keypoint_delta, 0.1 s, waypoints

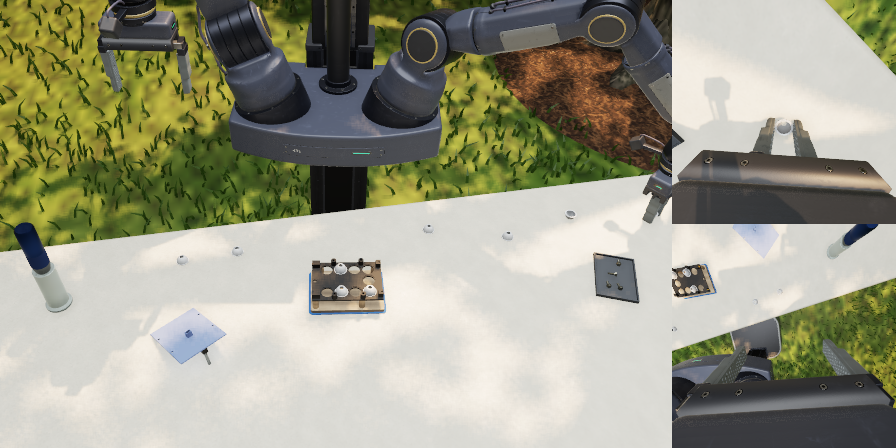R -311 559 923, 0 100 0, -100 0 5, 110. L 690 908 979, 0 100 0, 75 0 66, 25. Base. Camera 920, 0 69 72, 100 0 0

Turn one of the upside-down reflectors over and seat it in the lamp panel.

R500500500500500500500500500 L500497500496500497503500504 B500499500
